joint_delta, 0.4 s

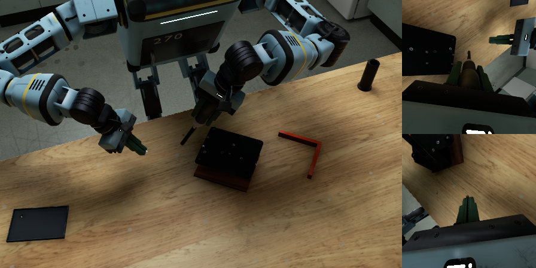R joints 81 75 -59 132 -92 59 3, 410 -231 86, 19 51 -84, 77 -61 -19, 2. L joints 115 15 -72 97 -81 84 41, 448 -62 198, -16 -43 -89, -61 -66 43, 35. Torso joints 351. Camera 1156 -321 1022, -61 22 -77, 35 94 -1

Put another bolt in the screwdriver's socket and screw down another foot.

R487459469532425426361498 L437533513524521402650465
